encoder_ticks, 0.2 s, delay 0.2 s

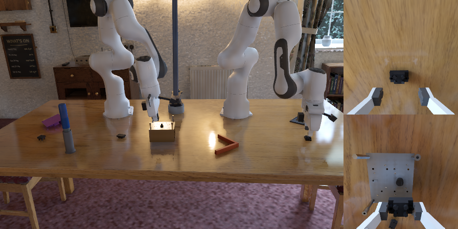R joints 21 10 19 146 10 20 -64, 419 -54 120, -1 14 -99, 100 7 0, 39. L joints -37 20 -4 146 6 15 -143, 396 656 47, 0 0 -100, 99 -12 0, 58. Camera 1678 177 585, -93 -12 -34, -11 99 -4
2287,2157,2259,3710,2164,2278,1315,39,1629,2270,2007,3707,2114,2215,425,58

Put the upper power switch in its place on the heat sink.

2290,2212,2248,3708,2146,2228,1318,29,1629,2270,2007,3707,2114,2215,425,58
